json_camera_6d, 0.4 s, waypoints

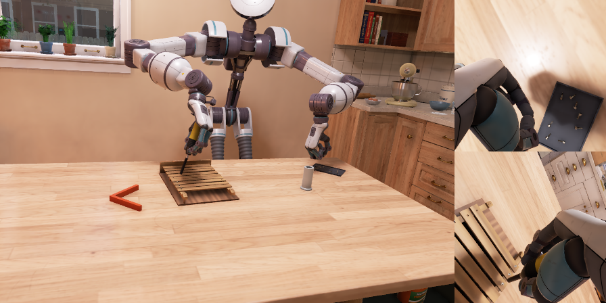R -134 -14 1307, -47 88 11, 54 38 -75, 20, tips 22 39 153, 34 78 154, 9 80 154. L 445 21 1628, 60 69 40, 71 -69 14, 0, tips 24 -49 133, 28 -65 135, 9 -56 78. Base. Camera 539, 8 -95 -29
{"right": {"position": [-0.134, -0.014, 1.307], "rotation": [0.704, 0.293, 0.647, 0.537, 0.378, -0.755], "gripper": 0.020, "thumb": [0.022, 0.039, 0.153], "index": [0.034, 0.078, 0.154], "middle": [0.009, 0.080, 0.154]}, "left": {"position": [0.445, 0.021, 1.628], "rotation": [-0.372, -0.202, 0.906, 0.710, -0.691, 0.137], "gripper": 0.000, "thumb": [0.024, -0.049, 0.133], "index": [0.028, -0.065, 0.135], "middle": [0.009, -0.056, 0.078]}, "base": [0.000, 0.000, 0.000]}

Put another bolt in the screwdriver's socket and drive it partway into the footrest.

{"right": {"position": [-0.059, -0.067, 1.304], "rotation": [0.780, 0.241, 0.578, 0.470, 0.383, -0.795], "gripper": 0.005, "thumb": [0.023, 0.062, 0.145], "index": [0.032, 0.069, 0.152], "middle": [0.008, 0.067, 0.149]}, "left": {"position": [0.441, 0.011, 1.603], "rotation": [-0.387, 0.056, 0.920, 0.524, -0.808, 0.270], "gripper": 0.000, "thumb": [0.025, -0.052, 0.131], "index": [0.029, -0.061, 0.133], "middle": [0.009, -0.056, 0.079]}, "base": [0.000, 0.000, 0.000]}
